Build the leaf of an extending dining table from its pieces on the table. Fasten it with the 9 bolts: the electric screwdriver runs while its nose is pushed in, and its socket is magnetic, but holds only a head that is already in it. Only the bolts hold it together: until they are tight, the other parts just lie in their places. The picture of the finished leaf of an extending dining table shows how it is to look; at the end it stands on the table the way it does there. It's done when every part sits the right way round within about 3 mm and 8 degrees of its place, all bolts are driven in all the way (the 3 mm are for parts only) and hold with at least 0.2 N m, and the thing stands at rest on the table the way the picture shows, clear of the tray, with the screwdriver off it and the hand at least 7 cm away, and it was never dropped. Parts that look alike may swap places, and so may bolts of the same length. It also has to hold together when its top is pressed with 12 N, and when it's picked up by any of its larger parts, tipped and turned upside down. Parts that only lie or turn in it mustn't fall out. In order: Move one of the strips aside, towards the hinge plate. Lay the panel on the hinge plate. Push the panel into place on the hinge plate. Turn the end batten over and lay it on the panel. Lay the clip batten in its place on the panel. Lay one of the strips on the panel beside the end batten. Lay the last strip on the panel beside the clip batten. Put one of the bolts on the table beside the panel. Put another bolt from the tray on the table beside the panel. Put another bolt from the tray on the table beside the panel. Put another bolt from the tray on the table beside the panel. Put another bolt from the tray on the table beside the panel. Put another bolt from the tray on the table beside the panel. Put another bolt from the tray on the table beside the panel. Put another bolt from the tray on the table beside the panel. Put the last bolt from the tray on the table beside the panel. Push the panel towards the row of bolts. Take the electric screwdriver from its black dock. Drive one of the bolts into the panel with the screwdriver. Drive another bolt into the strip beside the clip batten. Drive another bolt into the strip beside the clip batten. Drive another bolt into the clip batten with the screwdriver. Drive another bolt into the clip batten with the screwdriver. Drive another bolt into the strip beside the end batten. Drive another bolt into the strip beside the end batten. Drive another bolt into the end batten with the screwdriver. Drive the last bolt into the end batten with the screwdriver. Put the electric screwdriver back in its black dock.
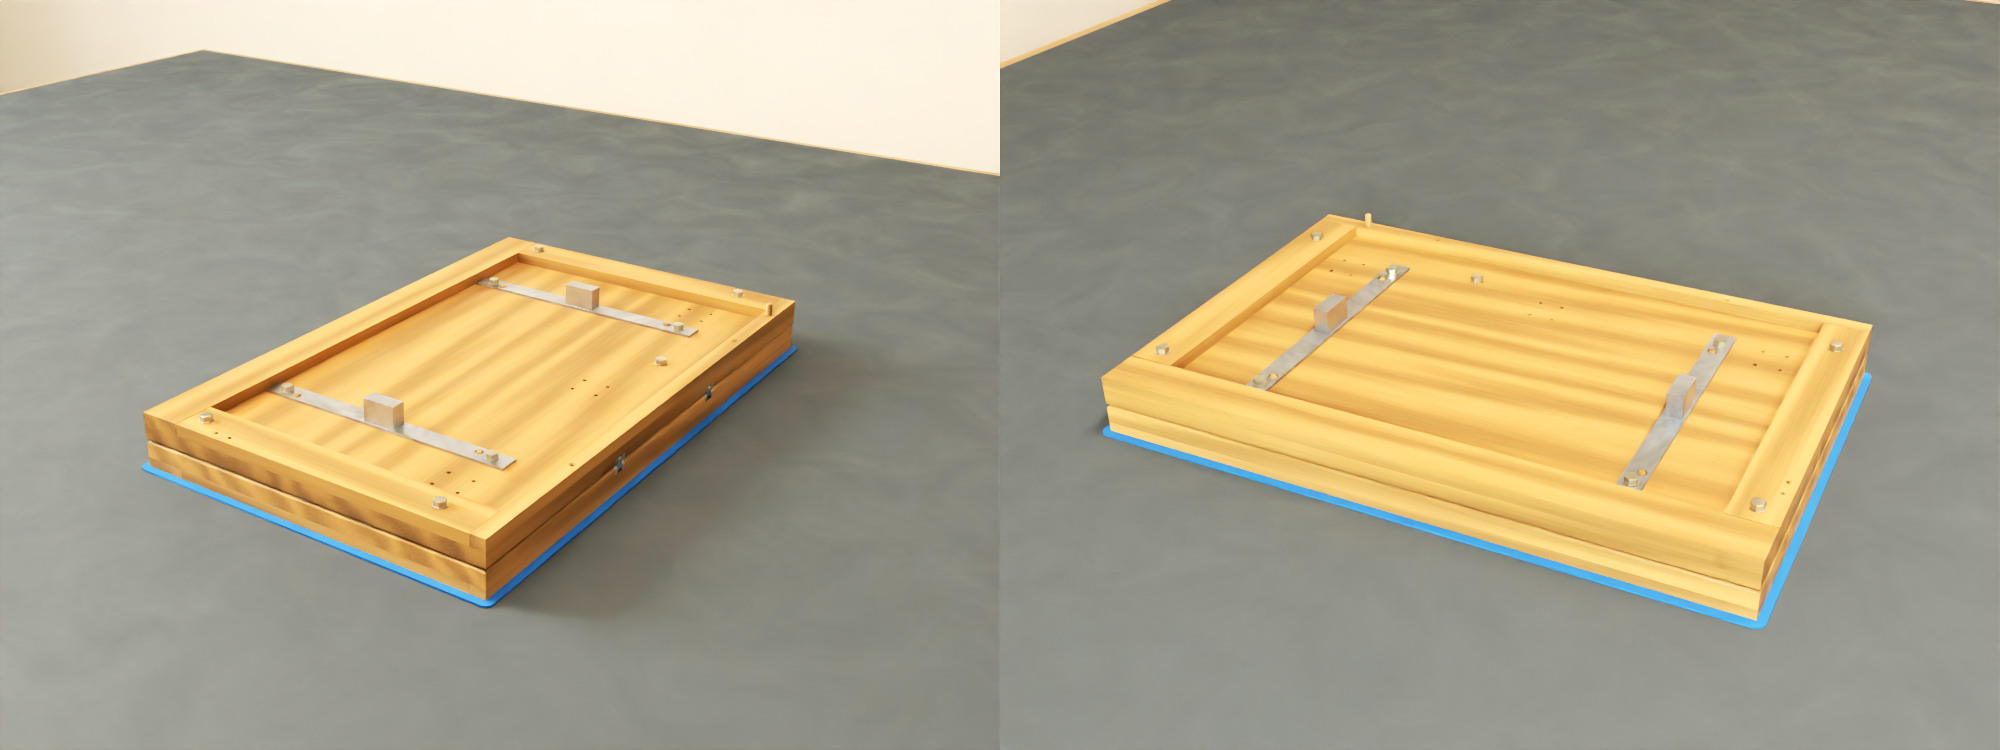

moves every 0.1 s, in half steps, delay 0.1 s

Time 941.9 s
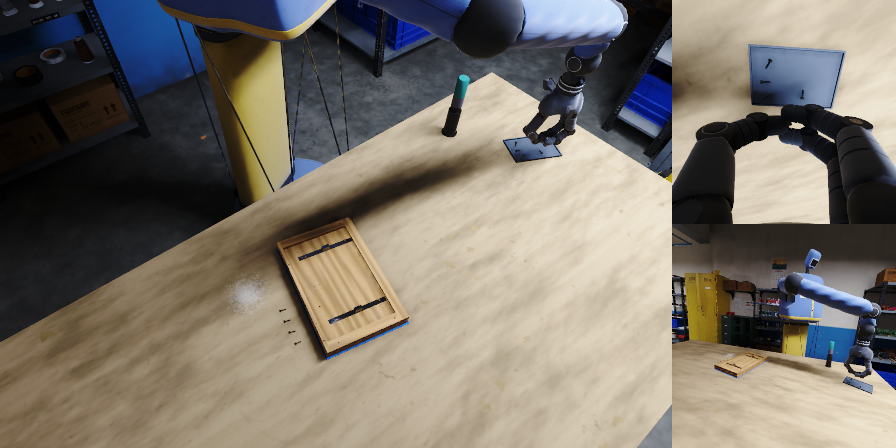C554 R649724483501600499597499523000t500495657i515506659m485504659e564602427

R414492446501462503500
R410490446501462503500
R408490445499462502500e436478429
R410492446499462502500
R414492446501462503500
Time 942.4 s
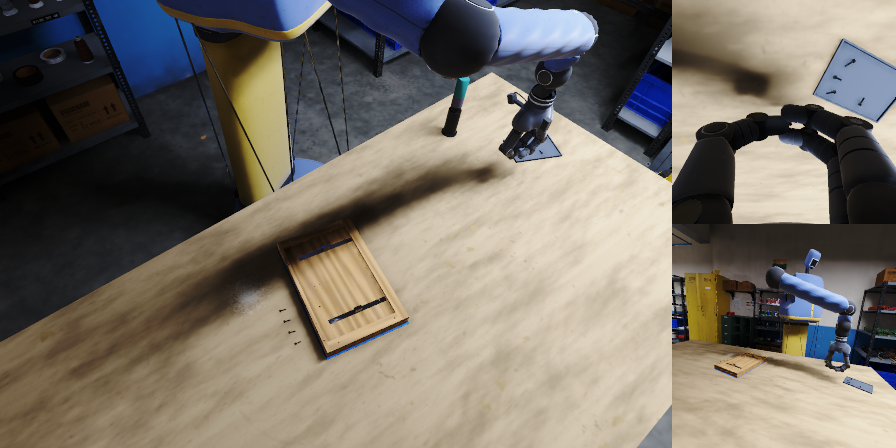C554 R626723469501600500584499554000t500495657i515506659m485504659e547596406

R414494446501462503500e431482437
R413492443500462500500
R410494444499462502500
R414494446499462502500e426482448
R416496446501462503500
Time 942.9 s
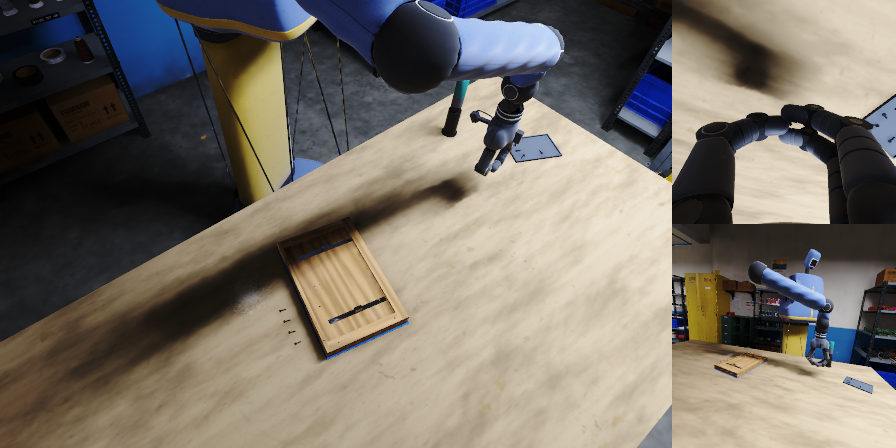C554 R601721452501600500557500582000t500495657i515506659m485504659e524590387

R414498446499462502500
R412500445499464502500e416488453
R415494444500464500500
R415494444500462500500
R412498445499462502500e409486463
